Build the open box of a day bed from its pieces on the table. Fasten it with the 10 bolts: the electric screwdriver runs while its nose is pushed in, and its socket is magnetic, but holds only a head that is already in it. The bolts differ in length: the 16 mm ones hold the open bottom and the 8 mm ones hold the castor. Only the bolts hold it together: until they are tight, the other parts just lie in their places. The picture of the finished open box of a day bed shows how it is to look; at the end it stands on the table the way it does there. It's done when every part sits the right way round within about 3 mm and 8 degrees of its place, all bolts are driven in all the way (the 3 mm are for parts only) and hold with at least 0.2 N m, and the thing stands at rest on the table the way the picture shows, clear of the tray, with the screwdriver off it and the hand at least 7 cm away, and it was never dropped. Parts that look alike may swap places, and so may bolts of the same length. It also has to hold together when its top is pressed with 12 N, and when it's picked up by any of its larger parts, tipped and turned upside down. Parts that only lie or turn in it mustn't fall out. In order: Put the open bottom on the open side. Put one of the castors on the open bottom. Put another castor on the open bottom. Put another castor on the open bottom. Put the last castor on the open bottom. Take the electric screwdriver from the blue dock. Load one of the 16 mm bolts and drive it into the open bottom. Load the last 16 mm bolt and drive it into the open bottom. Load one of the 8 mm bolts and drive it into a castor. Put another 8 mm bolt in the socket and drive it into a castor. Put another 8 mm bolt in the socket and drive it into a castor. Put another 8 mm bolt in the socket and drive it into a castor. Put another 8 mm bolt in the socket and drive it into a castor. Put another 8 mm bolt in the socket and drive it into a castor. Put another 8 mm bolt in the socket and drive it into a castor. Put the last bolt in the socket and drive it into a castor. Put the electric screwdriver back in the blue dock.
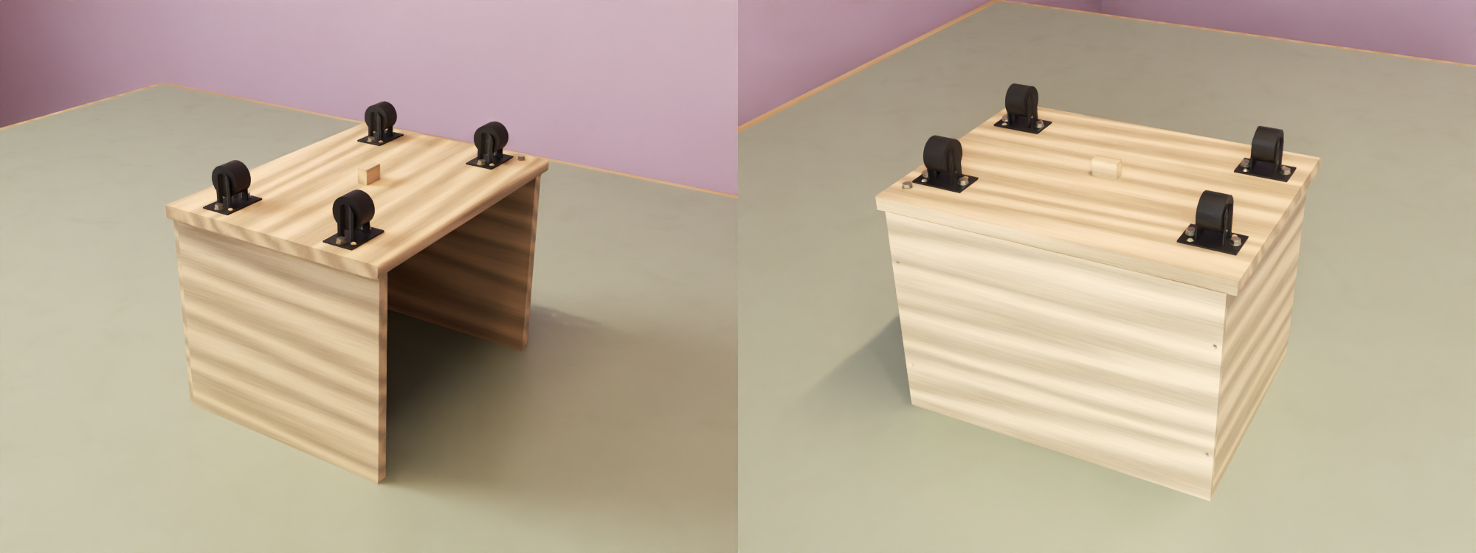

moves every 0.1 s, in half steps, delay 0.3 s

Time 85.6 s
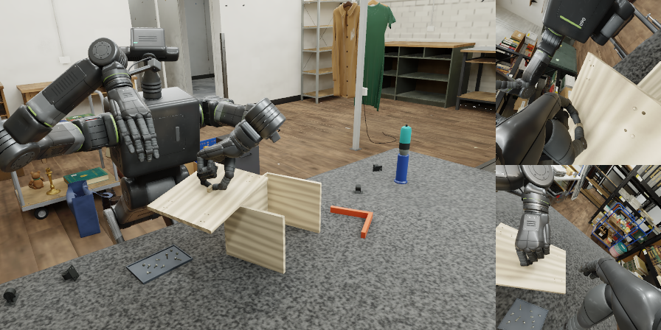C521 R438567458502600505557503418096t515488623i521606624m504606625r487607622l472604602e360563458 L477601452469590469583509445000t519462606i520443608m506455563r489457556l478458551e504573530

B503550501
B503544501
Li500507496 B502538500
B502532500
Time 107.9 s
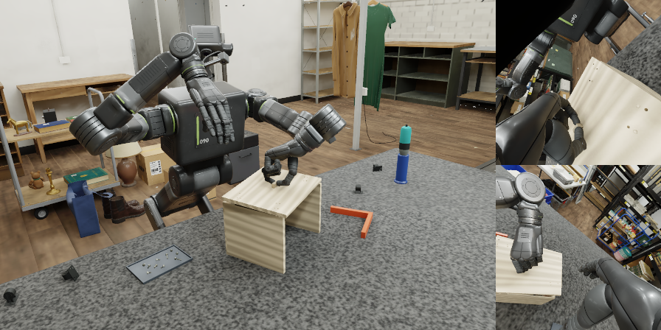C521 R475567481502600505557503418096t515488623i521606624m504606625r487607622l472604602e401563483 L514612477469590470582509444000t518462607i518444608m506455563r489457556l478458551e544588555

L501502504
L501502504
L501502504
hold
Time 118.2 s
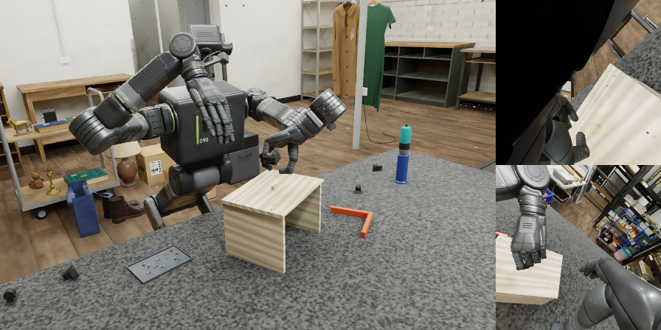C521 R475567481502600505557503418096t515488623i521606624m504606625r487607622l472604602e401563483 L514603477469590470582509443010t518471607i518435607m506456574r490460566l479461560e539585552

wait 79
Lt500502503i499498505
Lt500511512i497487514
Lt500525517i497472517
Lt499535513i499468511
Lt498530505i501475502
Lt497517499i501488498
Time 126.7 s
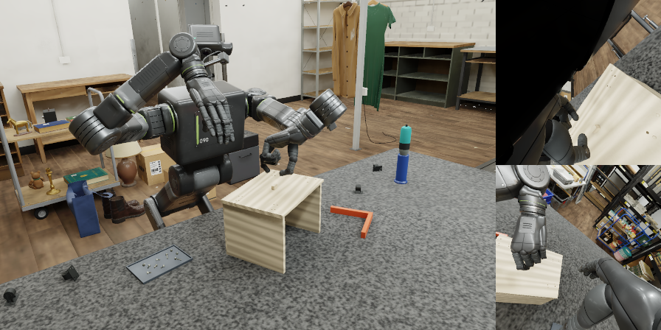C521 R475567481502600505557503418096t515488623i521606624m504606625r487607622l472604602e401563483 L514603477469590469582509443021t518477615i515426619m506456574r490460566l479461560e539585552

Lt498507498
Lt499502499
hold
hold
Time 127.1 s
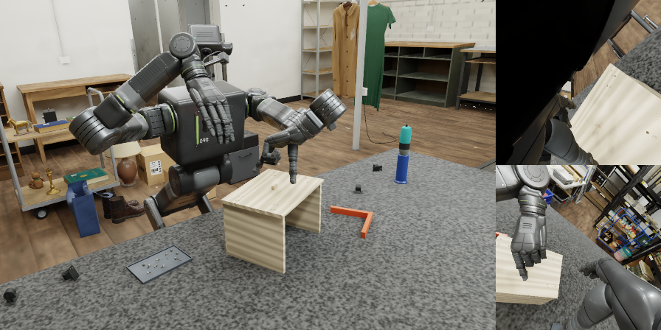C521 R475567481502600505557503418096t515488623i521606624m504606625r487607622l472604602e401563483 L514603477469590469582509443070t516511624i515395624m506456574r490460566l479461560e539585552

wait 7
Lt500496501i500504501
L499496504t500492502e506492501
L499492504t500480503i500514503m500500498r500500498l500500498
L501488506t501465501i501529504m500500497r500500497
L501484504t501466499i501530503m500500497l501500497e504482501
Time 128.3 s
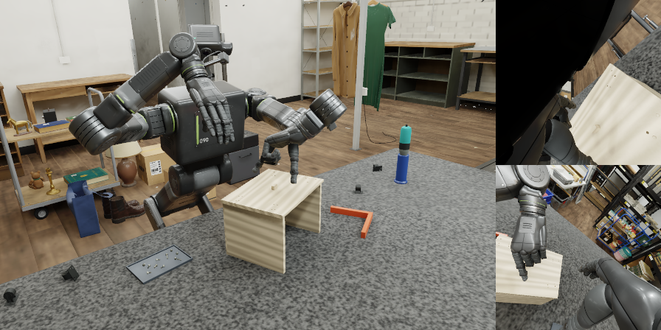C521 R475567481502600505557503418096t515488623i521606624m504606625r487607622l472604602e401563483 L514603477469590469582509443071t515511623i515396624m506456574r490460566l479461560e539585552

L501482504t503461492i503539496m500500497r500500497l501499497
L501480504t503469488i504534486m500500497r500500497
L501480504t499503501i498501497m500500504r500500502l500500502e502480500
L506482509t498515505i497487502r500501503l500502503
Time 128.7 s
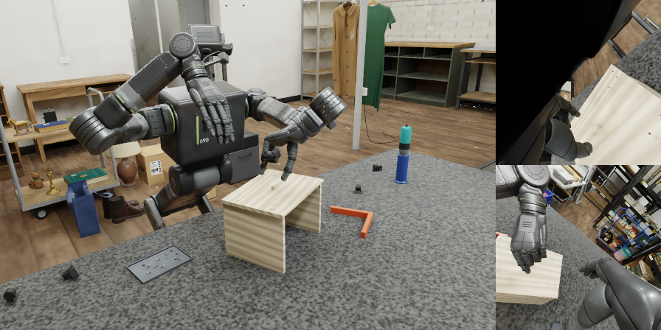C521 R475567481502600505557503418096t515488623i521606624m504606625r487607622l472604602e401563483 L514602477469590470582509443024t516479625i516423629m506456571r491460563l479461558e541583553

L519486520502498498500t498521505i496483503l500501503e528490514
L537490539503496497500t499516501i498486501r499500502l500500502e550500530
L556498559507492494500e575502549
L570504572509490494500i500495500e588502564
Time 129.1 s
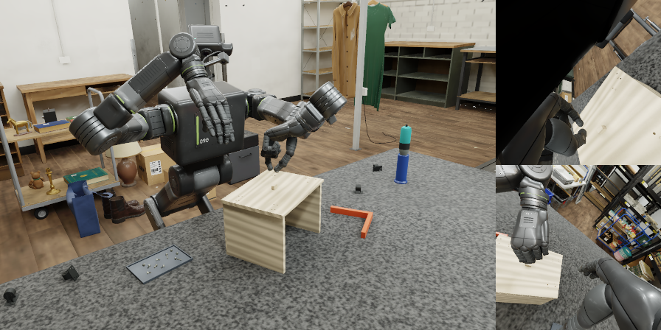C521 R475567481502600505557503418096t515488623i521606624m504606625r487607622l472604602e401563483 L515598477469590469582509443004t516466623i517438624m506456573r491460564l479461558e542580553

L575508579510490491500e590492572
L578510581511492493500e583488576
L580512582511492493500e576486581
L582520582511492493500
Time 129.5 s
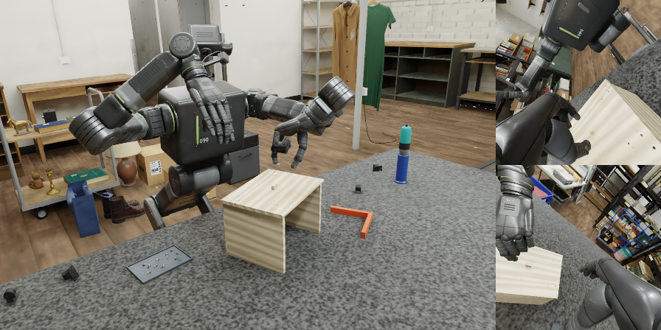C521 R475567481502600505557503418096t515488623i521606624m504606625r487607622l472604602e401563483 L525598487474592471585508447026t515481624i515425625m506456574r490460566l479461560e555580562

L584534579511490493500e554510576
L583546576511490493500e548514575
L580550574511490493500e544504578
L578550575511492493500
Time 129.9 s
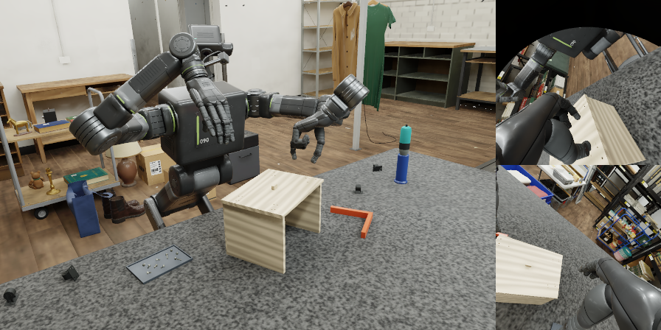C521 R475567481502600505557503418096t515488623i521606624m504606625r487607622l472604602e401563483 L541601503480595476588507453027t515482624i515425625m506456574r490460566l479461560e570579577

L579546578511492493500
L578546581513490493500e527514572
L573544580511490493500
L573546580511490493500
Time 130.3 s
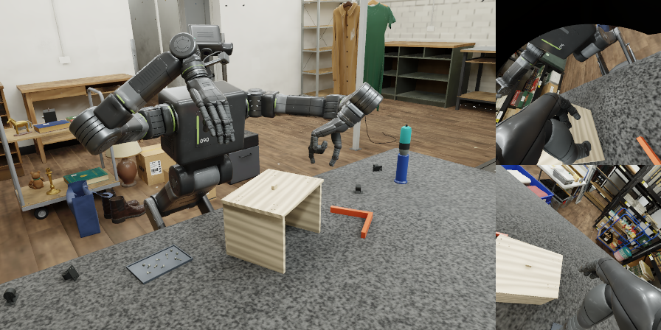C521 R476567481502600505557503418096t515488623i521606624m504606625r487607622l472604602e401563483 L557611517486597481591506459027t515482624i515425625m506456574r490460566l479461560e579581592

L571550580513492493500e517502566
L575552579513492493500
L575550577511490493500e509498559
L573550578511490493500
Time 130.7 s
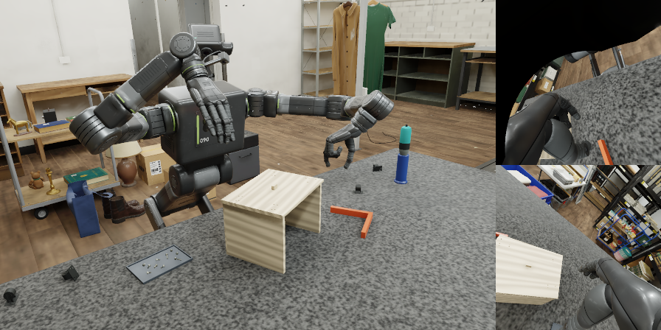C521 R476567481502600505557503418096t515488623i521606624m504606625r487607622l472604602e401563483 L573621533491599488594505466027t515482624i515425625m506456574r490460566l479461560e584584606

L568546573511492493500
L557542561509494496500
L542540542507496496500
L526536525505496497500
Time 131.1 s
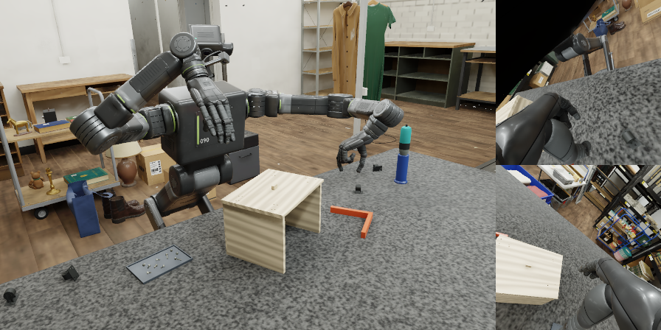C521 R476567481502600505557503418096t515488623i521606624m504606625r487607622l472604602e401563483 L588631549495600495596503472027t515482624i515425625m506456574r490460566l479461560e586584619

L509526510
L501514504
hold
L498500500
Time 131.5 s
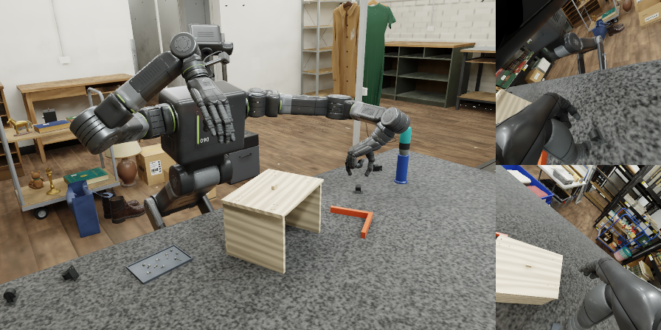C521 R476567481502600505557503418096t515488623i521606624m504606625r487607622l472604602e401563483 L598640559497600500597502475027t515482624i515425625m506456574r490460566l479461560e586586623

hold
hold
hold
hold
hold
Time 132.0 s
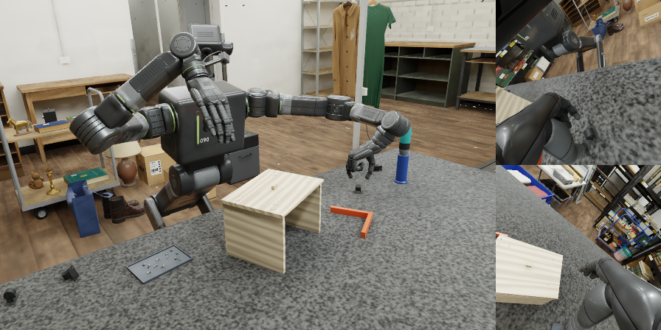C521 R476567481502600505557503418096t515488623i521606624m504606625r487607622l472604602e401563483 L598642559498600500597502476027t515482624i515425625m506456574r490460566l479461560e586587623

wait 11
L498502498
L498510498
L497518497500502500500t500499500i500501500
L497526497
L497528497
L500528500t500495500i500505500m500500499l500500499e499504496
L500522502t501491499i501509499m500500497r500500497l500500497
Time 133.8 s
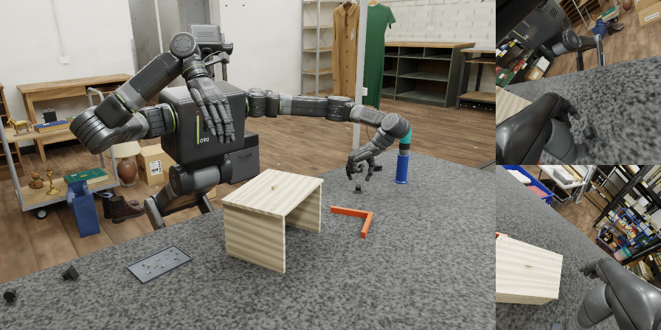C521 R476567481502600505557503418096t515488623i521606624m504606625r487607622l472604602e401563483 L598644559498600500597502475027t515482624i515425625m506456574r490460566l479461560e586588623

L500514502t501486498i501514497l501500497
L498508502t501487498i501513497m500500497r500500497
Lt499505501i499495501m500500502r500500502l500500502
Li499490502l500500502
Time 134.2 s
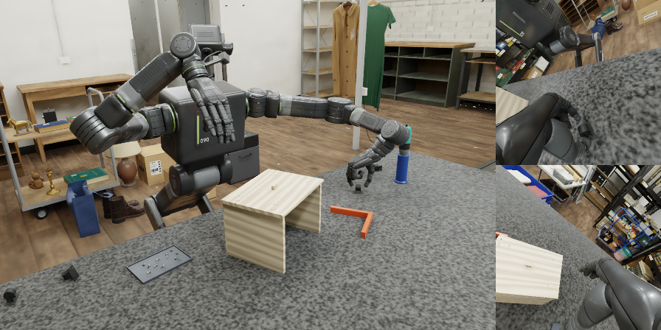C521 R476567481502600505557503418096t515488623i521606624m504606625r487607622l472604602e401563483 L598650558498600500597502475020t515477624i516430625m506456573r490460565l479461559e585589622

Lt499505502i499494502r500500503l500500502
Lt500494499i500506499m499500500r500499500
Lt501486497i501514497m500500497r500500497l500500498
Lt502485496i502515496l501500497
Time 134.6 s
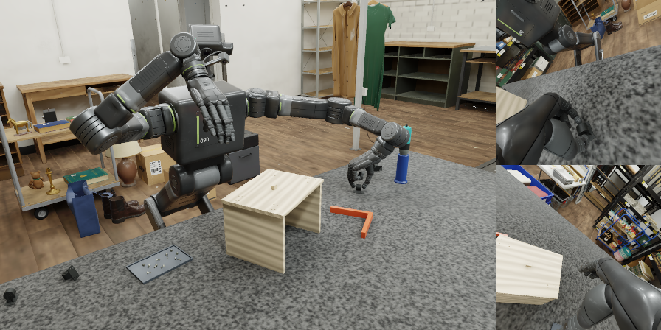C521 R476567481502600505557503418096t515488623i521606624m504606625r487607622l472604602e401563483 L598651559498600500597502475015t515474624i515432625m507456573r490460565l479461558e585590622

Lm500500497r500500497
Lt501492498m500500497r500500497l501499498
Li501508498m500500497l500500498
Lt501491498m500500497r500500497l500500498
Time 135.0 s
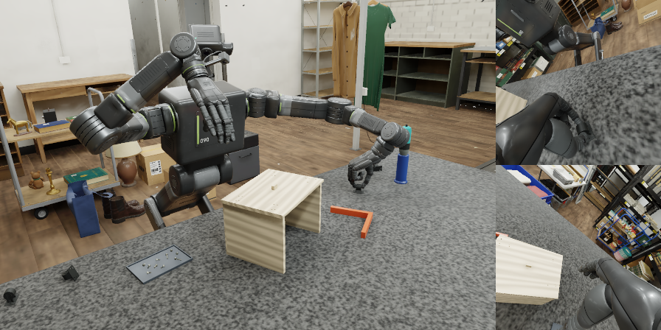C521 R476567481502600505557503418096t515488623i521606624m504606625r487607622l472604602e401563483 L598651559498600500597502475004t515467623i516440623m506456571r490460563l479461557e585590622

Li501509498m500500497l500500498
Lt500490497m500500497r500499497l500499498
Li501510497m500500497l500499498
Lt501489497m500500497
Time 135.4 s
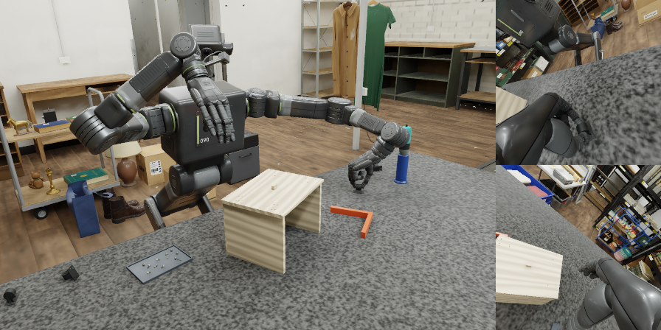C521 R476567481502600505557503418096t515488623i521606624m504606625r487607622l472604602e401563483 L598651559498600500597502475004t516466623i516440624m506456568r490460560l479461555e585590622

Lm500499498r500499499l500499499
Li502510497l500499499
Lr500499499
Lr500499499
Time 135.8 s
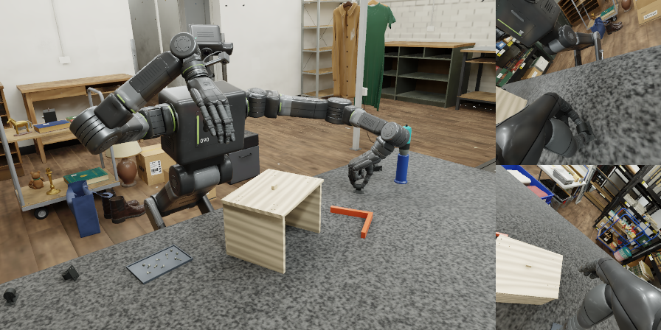C521 R476567481502600505557503418096t515488623i521606624m504606625r487607622l472604602e401563483 L598651559498600500597502475003t515466623i516440624m507456564r490459557l478459552e585590622

hold
Lr499499499
hold
L496490501
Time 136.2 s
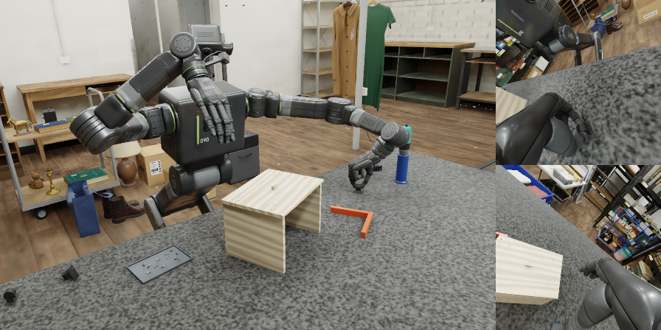C521 R476567481502600505557503418096t515488623i521606624m504606625r487607622l472604602e401563483 L598651559498600500597502475003t515466623i516440624m507455563r490458556l478459551e585590622

L494476499500498500500r500499500
L485454487500492500500i501511496
L472436467500482500500
L455424447498472500500
L444426435500464500500
L436428426500458500500e501478477
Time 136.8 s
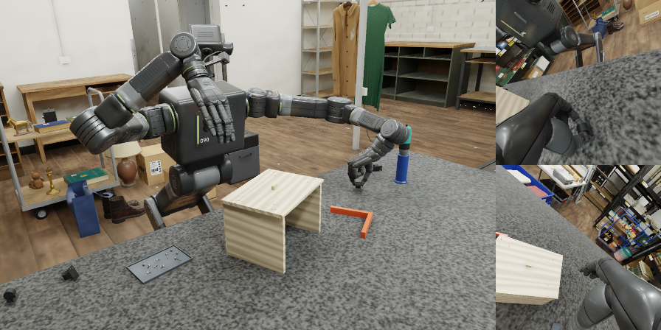C521 R476567481502600505557503418096t515488623i521606624m504606625r487607622l472604602e401563483 L597647558498600500597502477003t515466623i516440624m507455563r490457556l478458551e585589622

L433430421500458500500
L433430421498458500500
L433432423498458500500
L434434425498456500500e494474466
